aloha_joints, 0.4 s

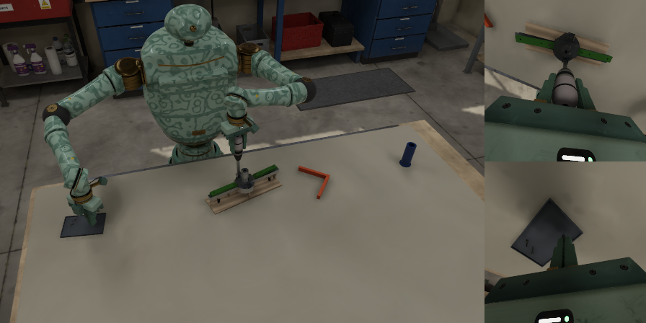R joints 81 66 -83 83 -125 93 -150, 515 -457 48, 0 0 -100, 65 76 0, 2. L joints 99 30 -78 111 137 -127 -39, 448 98 209, 0 2 -100, 26 -97 -2, 36. Torso joints 252. Base. Camera 1556 -194 1159, -72 20 -66, 27 96 0
[1.727, 0.515, -1.365, 1.937, 2.388, -2.213, -0.676, 0.33, 1.417, 1.144, -1.440, 1.450, -2.181, 1.629, -2.615, 0.01, 0.252, 0.000, 0.000, 0.000]

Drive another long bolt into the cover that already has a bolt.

[1.723, 0.522, -1.364, 1.942, 2.381, -2.200, -0.660, 0.24, 1.412, 1.148, -1.430, 1.470, -2.171, 1.626, -2.584, 0.00, 0.251, 0.000, 0.000, 0.000]
